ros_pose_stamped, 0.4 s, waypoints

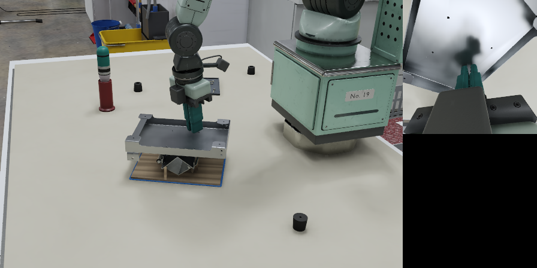R 361 21 93, -14 -5 -99, 34 -94 0, 6. Camera 674 1009 591, -28 -85 -45, -95 31 2
pose: {position: {x: 0.3608, y: 0.0209, z: 0.0926}, orientation: {x: 0.982, y: 0.174, z: -0.073, w: 0.012}}
gripper: {position: 0.0061}

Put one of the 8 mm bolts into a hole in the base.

pose: {position: {x: 0.3612, y: 0.0209, z: 0.0910}, orientation: {x: 0.982, y: 0.174, z: -0.071, w: 0.011}}
gripper: {position: 0.0000}
